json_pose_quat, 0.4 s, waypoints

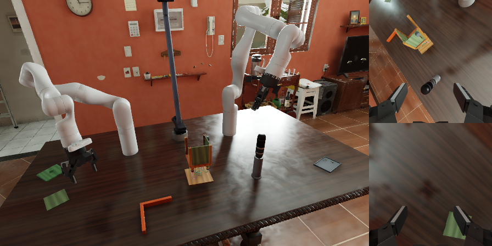R 364 -513 117, 16 9 -98, 64 -77 4, 85. L 424 257 331, 0 -43 -90, -71 64 -30, 85. Camera 1140 -254 665, -87 22 -43, 27 96 -5
{"right": {"position": [0.364, -0.513, 0.117], "rotation": [0.014, -0.936, -0.339, -0.093], "gripper": 0.085}, "left": {"position": [0.424, 0.257, 0.331], "rotation": [0.084, 0.375, -0.901, 0.202], "gripper": 0.085}}

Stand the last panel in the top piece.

{"right": {"position": [0.340, -0.661, 0.060], "rotation": [0.027, -0.967, -0.223, -0.119]}, "left": {"rotation": [0.084, 0.376, -0.901, 0.202]}}
